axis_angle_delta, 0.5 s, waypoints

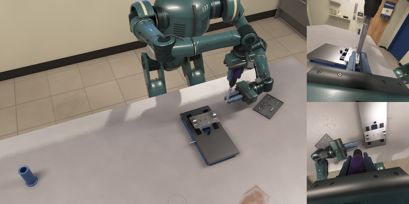R 434 58 281, 0 0 -100, 1 -100 0, 35. L 433 65 132, 5 -99 -9, -100 -5 0, 13. Base. Camera 1119 -560 1091, -62 23 -75, 35 94 0

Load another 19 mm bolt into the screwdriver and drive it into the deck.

right position: 1.0 -4.9 0.6; rotation: 0.45 0.89 0.00 0.3; gripper: 0.0
left position: -0.4 5.7 -1.0; rotation: 0.81 0.58 0.11 14.1
base: 0.0 0.0 0.0
